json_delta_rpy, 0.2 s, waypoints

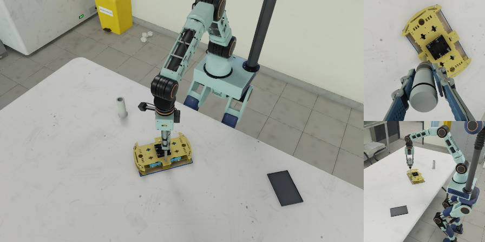R 577 44 956, 0 0 -100, -87 -50 0, 34. Base. Camera 1087 396 1830, -55 -31 -77, -52 85 3

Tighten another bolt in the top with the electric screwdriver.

{"arm": {"position": {"x": -0.2, "y": 0.1, "z": -4.6}, "rotation": {"roll": 0.2, "pitch": 0.0, "yaw": 0.0}, "grip": 0.14}, "base": {"forward": -0.1, "left": 0.1, "turn_left": 0.0}}
